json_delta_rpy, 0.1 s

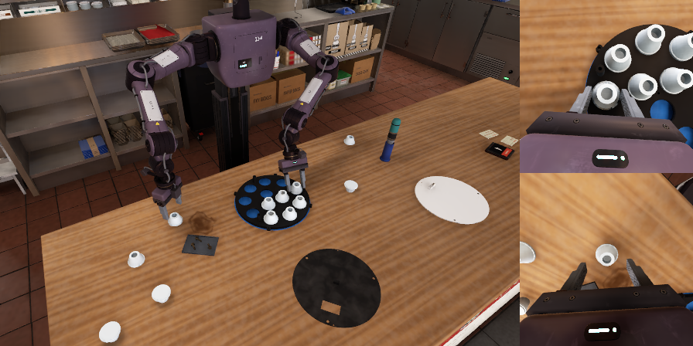R 482 -535 71, 0 0 -100, -61 79 0, 74. L 584 -50 36, 46 -9 -88, -18 -98 0, 54. Base. Camera 1357 -681 928, -66 39 -64, 51 86 0

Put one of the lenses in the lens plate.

{"left": {"position": {"x": 0.8, "y": 0.1, "z": -1.4}, "grip": 0.40}}
